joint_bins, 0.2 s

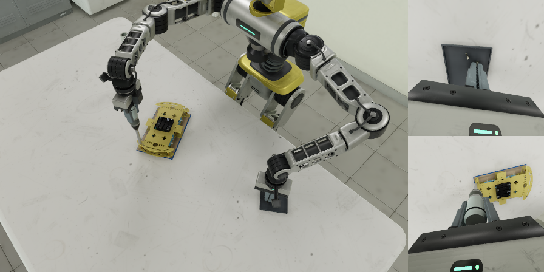R joints 96 4 -89 42 -87 95 -85, 584 -59 980, 0 -1 -100, -84 -55 0, 35. L joints 68 79 -93 104 -101 67 59, 365 407 775, 0 0 -100, 52 -85 0, 3. Torso joints 376. Base. Camera 858 651 1822, -38 -46 -80, -76 65 -1

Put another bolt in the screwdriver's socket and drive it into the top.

126 128 127 128 127 127 128 57 128 128 128 128 128 128 128 12 128 128 128 128
